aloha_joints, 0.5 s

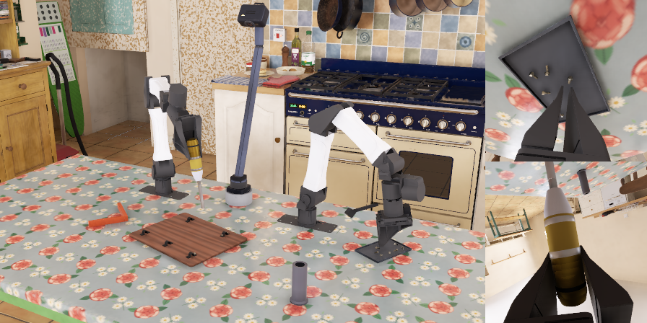R joints 49 -11 105 17 85 3, 330 35 1040, 55 76 -36, -79 61 8, 36. L joints -78 8 118 47 93 36, 134 577 786, -3 14 -99, -91 -41 -3, 9. Camera 1764 1012 1600, -83 -47 -32, -49 87 -1
[-1.369, 0.132, 2.054, 0.827, 1.624, 0.629, 0.12, 0.852, -0.192, 1.829, 0.299, 1.487, 0.057, 0.48]

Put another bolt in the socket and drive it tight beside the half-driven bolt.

[-1.369, 0.145, 2.054, 0.827, 1.636, 0.647, 0.12, 0.852, -0.192, 1.829, 0.298, 1.487, 0.057, 0.35]
